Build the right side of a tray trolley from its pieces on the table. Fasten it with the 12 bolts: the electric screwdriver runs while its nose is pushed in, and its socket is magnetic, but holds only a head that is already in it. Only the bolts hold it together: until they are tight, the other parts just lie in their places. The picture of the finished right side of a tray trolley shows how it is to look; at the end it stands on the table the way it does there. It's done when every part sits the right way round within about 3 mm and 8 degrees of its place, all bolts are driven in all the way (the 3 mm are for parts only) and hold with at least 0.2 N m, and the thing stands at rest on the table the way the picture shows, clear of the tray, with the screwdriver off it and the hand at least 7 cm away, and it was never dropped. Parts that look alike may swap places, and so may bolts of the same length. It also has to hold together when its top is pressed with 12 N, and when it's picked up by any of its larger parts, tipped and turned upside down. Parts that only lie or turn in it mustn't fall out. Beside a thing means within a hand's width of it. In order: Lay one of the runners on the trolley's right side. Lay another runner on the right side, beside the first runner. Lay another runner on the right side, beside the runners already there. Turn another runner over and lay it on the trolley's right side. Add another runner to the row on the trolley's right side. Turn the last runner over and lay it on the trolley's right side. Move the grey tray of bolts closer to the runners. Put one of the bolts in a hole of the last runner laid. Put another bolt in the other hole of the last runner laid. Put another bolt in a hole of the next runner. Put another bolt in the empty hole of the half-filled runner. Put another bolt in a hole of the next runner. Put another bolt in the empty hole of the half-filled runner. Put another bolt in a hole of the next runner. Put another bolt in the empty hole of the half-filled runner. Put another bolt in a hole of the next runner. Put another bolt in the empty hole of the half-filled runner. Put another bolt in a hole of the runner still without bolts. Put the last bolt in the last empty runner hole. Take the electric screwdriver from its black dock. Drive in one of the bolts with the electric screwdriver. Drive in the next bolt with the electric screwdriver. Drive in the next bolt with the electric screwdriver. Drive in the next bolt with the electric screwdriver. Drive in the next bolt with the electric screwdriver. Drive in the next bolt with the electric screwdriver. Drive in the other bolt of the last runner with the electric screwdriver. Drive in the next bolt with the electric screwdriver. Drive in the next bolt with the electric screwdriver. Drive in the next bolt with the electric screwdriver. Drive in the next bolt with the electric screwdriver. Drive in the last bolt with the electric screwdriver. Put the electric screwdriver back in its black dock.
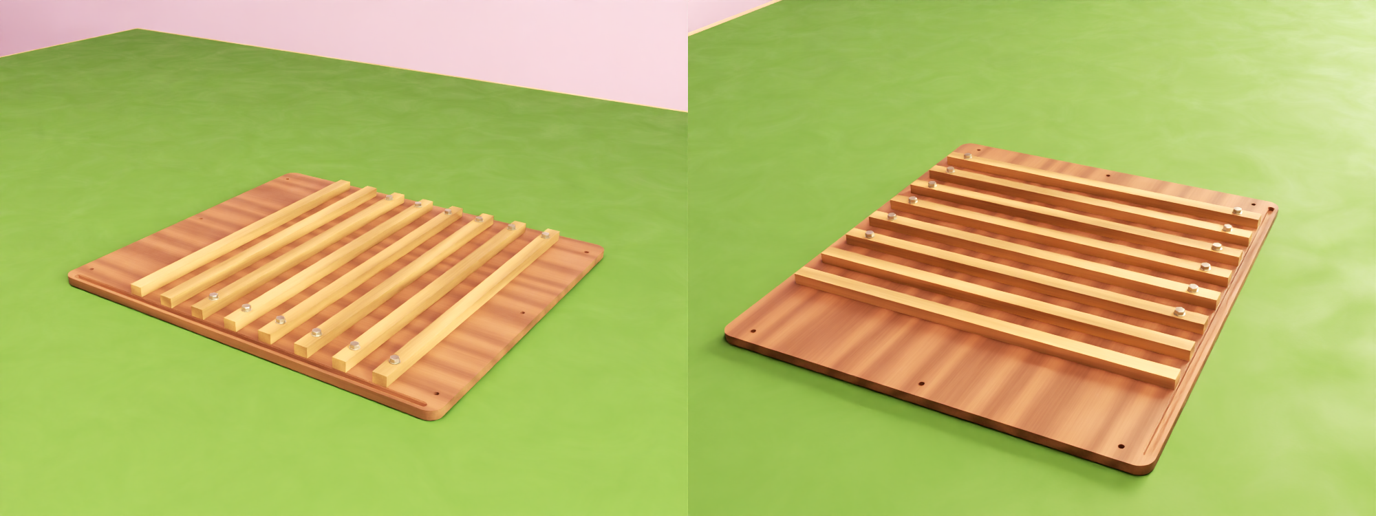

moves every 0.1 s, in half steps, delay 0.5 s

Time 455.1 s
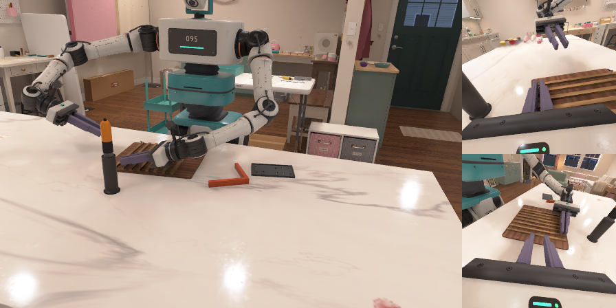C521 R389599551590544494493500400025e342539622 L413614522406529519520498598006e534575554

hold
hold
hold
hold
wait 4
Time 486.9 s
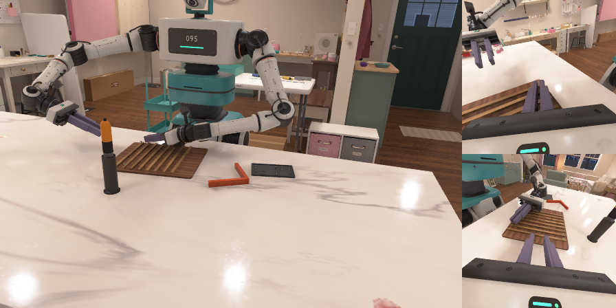C521 R389599551590544494493500400025e342539622 L422613578415528545547501588006e551578562

L500504500
L500504500
L502504499
hold
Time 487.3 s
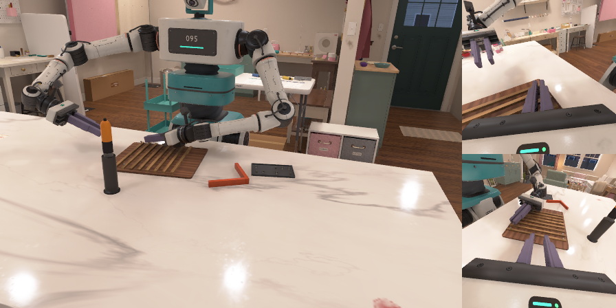C521 R389599551590544494493500400025e342539622 L422613578415528545547501588006e551578562

hold
hold
hold
hold
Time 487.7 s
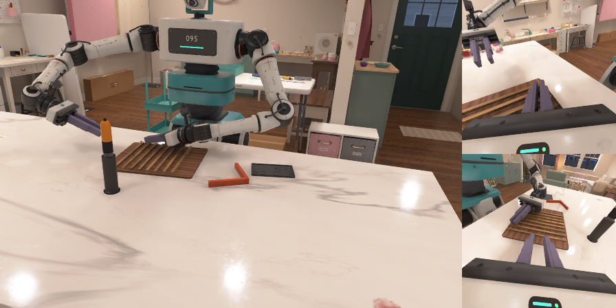C521 R389599551590544494493500400025e342539622 L422614578415528545547501588006e551579562

hold
hold
hold
hold
hold
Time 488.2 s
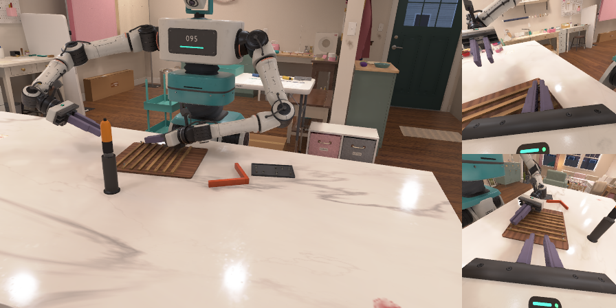C521 R389599551590544494493500400025e342539622 L422614578415528545547501588006e551579562

hold
hold
hold
hold
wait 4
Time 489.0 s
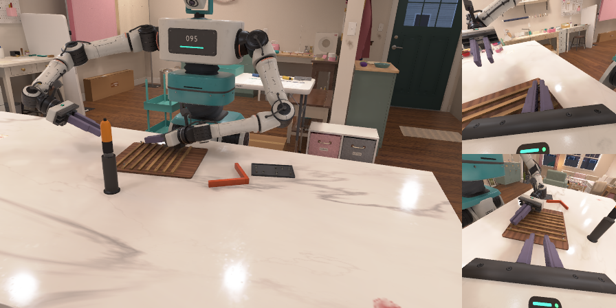C521 R389599551590544494493500400025e342539622 L422614578415528545547501588006e551579562

hold
hold
hold
hold
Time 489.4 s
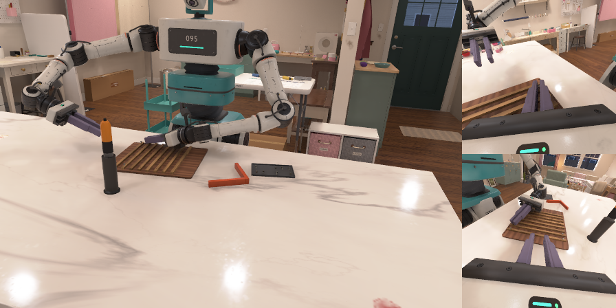C521 R389599551590544494493500400025e342539622 L422614578415528545547501588006e551579562

hold
hold
hold
hold
hold
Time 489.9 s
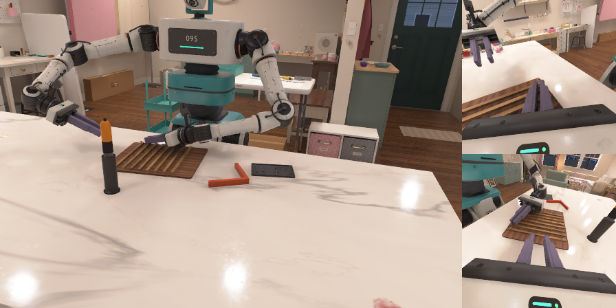C521 R389599551590544494493500400025e342539622 L422614578415528545547501588006e551579562

hold
hold
hold
hold
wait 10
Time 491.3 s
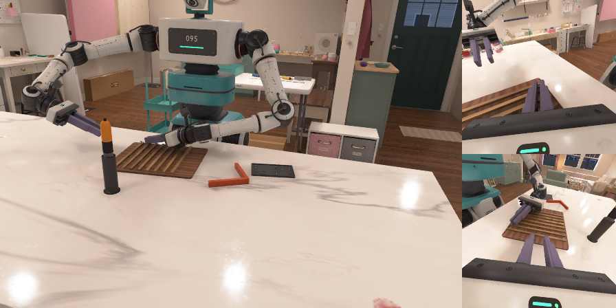C521 R389599551590544494493500400025e342539622 L422614578415528545547501588006e551579562

hold
hold
hold
hold
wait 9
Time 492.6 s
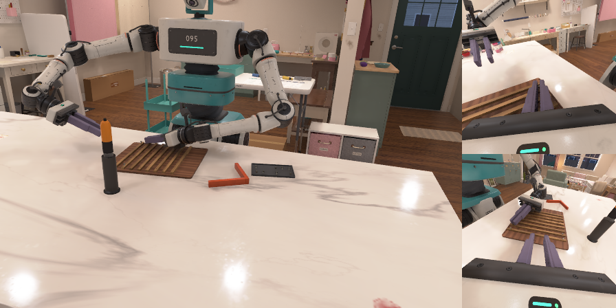C521 R389599551590544494493500400025e342539622 L422614578415528545547501588006e551579562

L500500500500500500514
L500500500500500500507
hold
hold
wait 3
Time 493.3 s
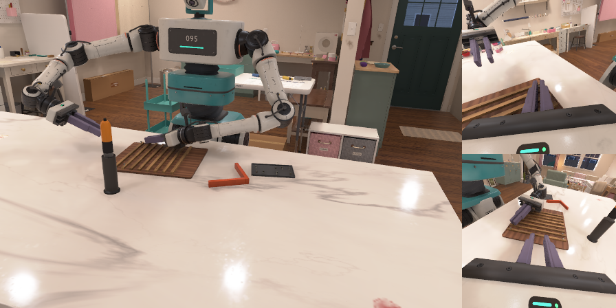C521 R389599551590544494493500400025e342539622 L422614578415528545547501588006e551579562

L504482499499502498500
L511456496497504497500
L539458483487510494500
L574480468475520489500
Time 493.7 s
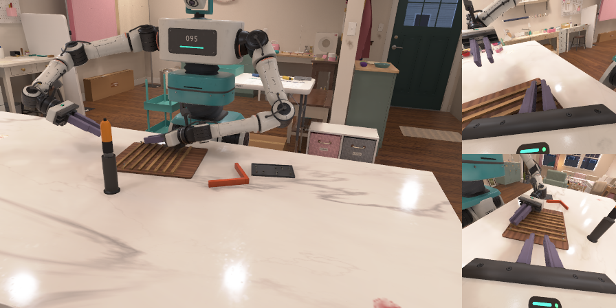C521 R389599551590544494493500400025e342539622 L422614578415528545547501588013e551579562

L594498458470526484500
L599508454467528483500
L601512453465530484500
L604512452467530483500
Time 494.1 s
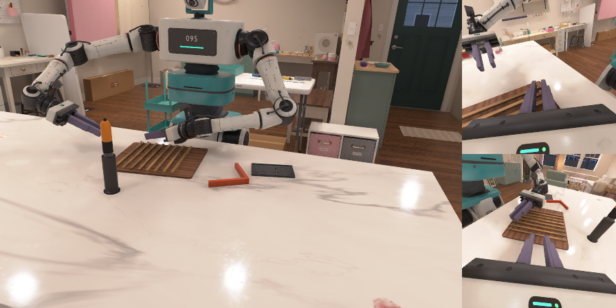C521 R389599551590544494493500400025e342539622 L424608577417531546549502587013e552576560

L606512451467530483500e534444489
L607508453467530483500
L607506455467530481500
L607506455467530481500
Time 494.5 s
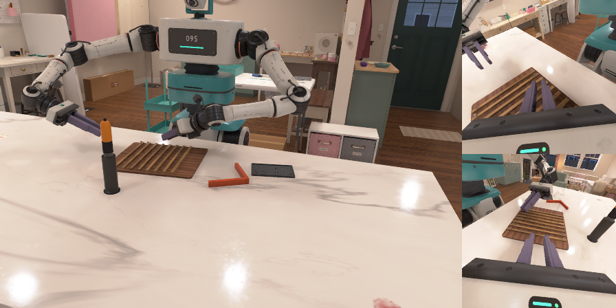C521 R389599551590544494493500400025e342539622 L447608567433554551568516572013e564561553

L607504453467530481500
L606504450467530483500
L605504448467528483500
L606504445467528481500
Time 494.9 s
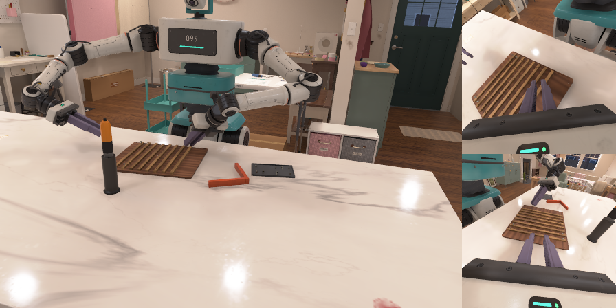C521 R389599551590544494493500400025e342538622 L468610557449572548582522554013e570552552

L606504445467528481500
L604504446467528481500
L603502446467528481500
L601502447467528483500
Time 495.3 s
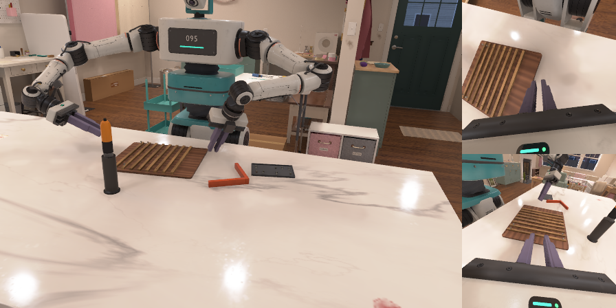C521 R389599551590544494493500400025e342538622 L494611545471589534594521526013e580541556

L590512452470526484500
L574528462477520486500
L545532475485512492500
L516528491
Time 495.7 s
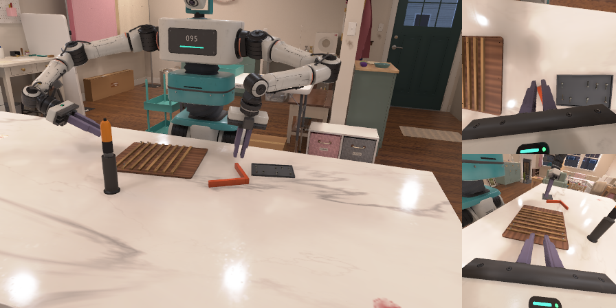C521 R389599551590544494493500400025e342538622 L514611535487598517599512504013e586536560

L502522499
L500516500
L500510500
L501510502
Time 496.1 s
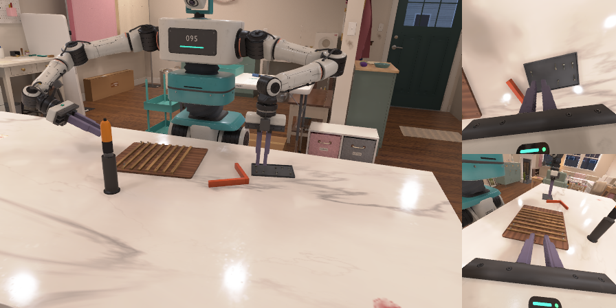C521 R389599551590544494493500400025e342538622 L532615525499600498599501485013e593532568

hold
hold
L500502500
hold
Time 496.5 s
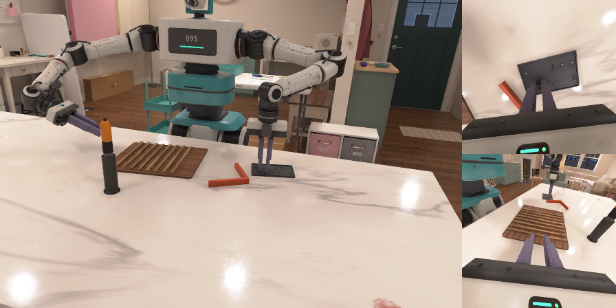C521 R389599551590544494493500400025e342538622 L533620525499600497599500484013e593533569

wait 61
L500502500500500500487
hold
hold
hold
hold
L496484501
L490458501503498501500
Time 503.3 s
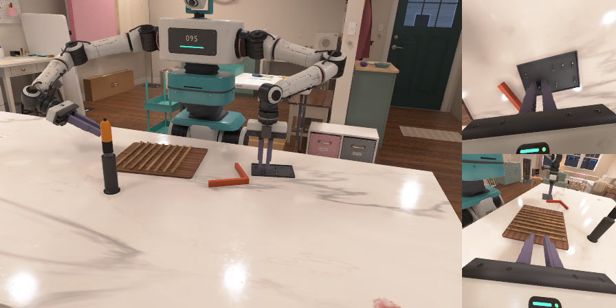C521 R389599551590544494493500400025e342538622 L533620525499600497599500484013e593533569

L462454499513486506500e486494477
L423470503524474515500
L396484504532468521500
L388488504533464523500
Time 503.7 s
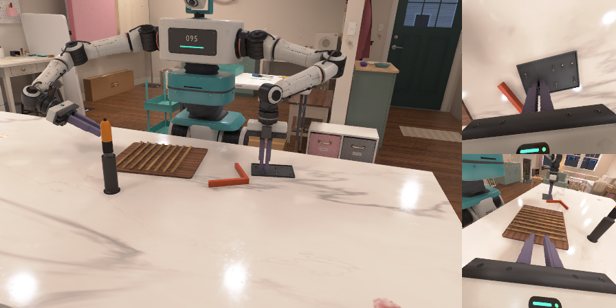C521 R389599551590544494493500400025e342538622 L533620525499600497599500484006e593533569

L385490501533464523500
L387492500533464523500
L387492500533464523500
L384490499531462524500
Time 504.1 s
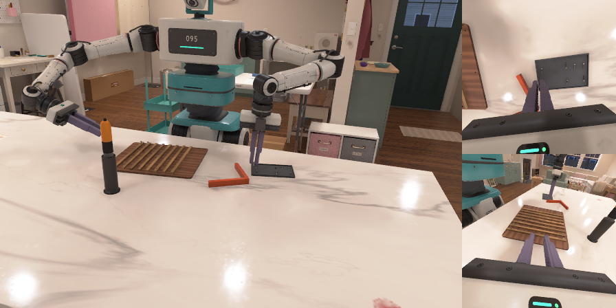C521 R389599551590544494493500400025e342539622 L521612525491599508600509498006e590533564

L386488498531462524500
L390488497531464526500e459528484
L391488495531464526500
L393490492531462524500
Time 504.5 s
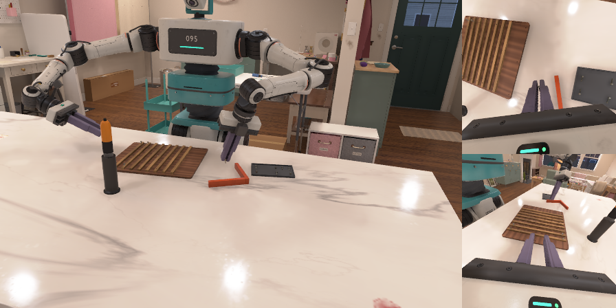C521 R389599551590544494493500400025e342539622 L496610526470591528593522530006e578540553

L391492493533462523500
L391492493533464523500
L391490495531464524500
L393488492530462522500
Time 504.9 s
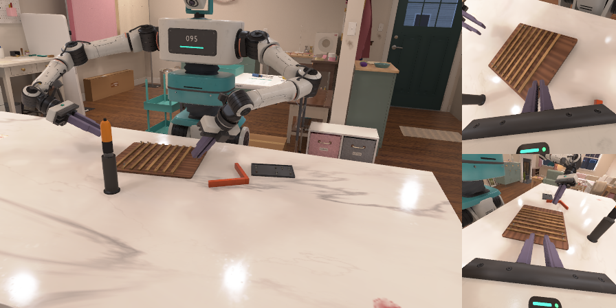C521 R389599551590544494493500400025e342538622 L471607525445575537576526559006e567547548

L392488490532462521500
L393488488531462524500
L420512492523470518500
L456540495514482510500
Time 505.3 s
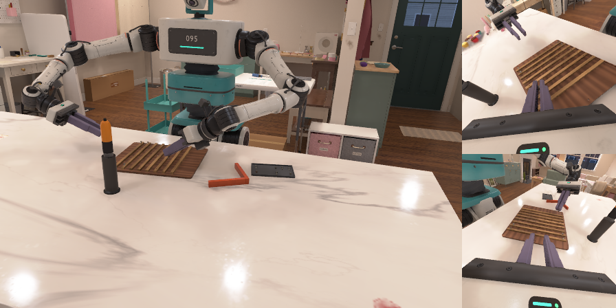C521 R389599551590544494493500400025e342538622 L447605524424554536552518583006e557556547

L484544497506492506500
L496530499
L500516500
L500512500
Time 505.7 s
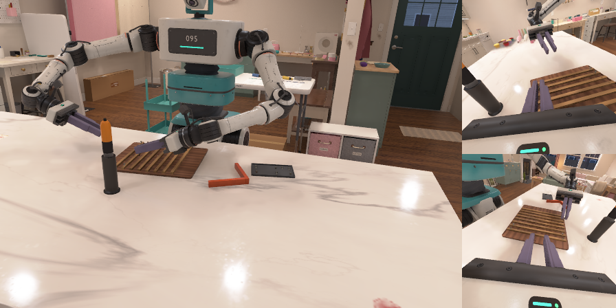C521 R389599551590544494493500400025e342538622 L424603522409533524526503597006e547566549

hold
L500504500
hold
hold
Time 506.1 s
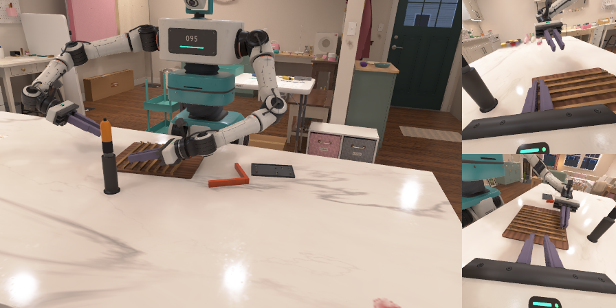C521 R389599551590544494493500400025e342538622 L420611521406528520520499598006e541573553

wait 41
L501502502
hold
L500502500
hold
L498502501
hold
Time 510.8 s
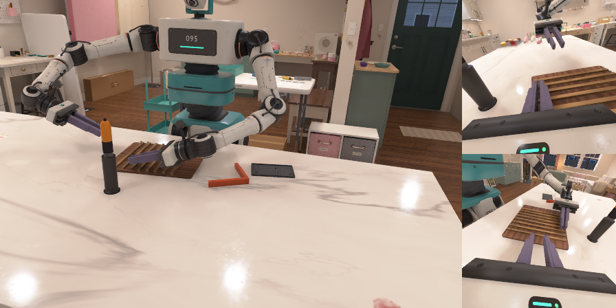C521 R389599551590544494493500400025e342539622 L420612521406529520520499598006e540574554

L500502500
L500502500
hold
L500502500
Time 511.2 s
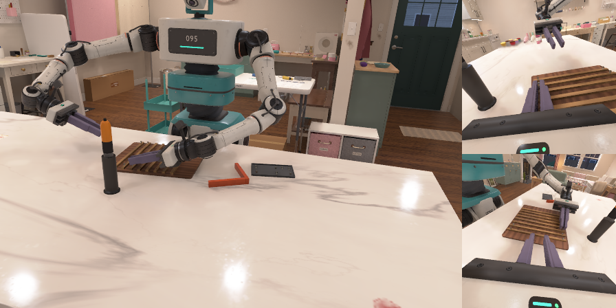C521 R389599551590544494493500400025e342539622 L420613521406529520520499598006e540574554

L500504500
L500504500
hold
L500502500
hold
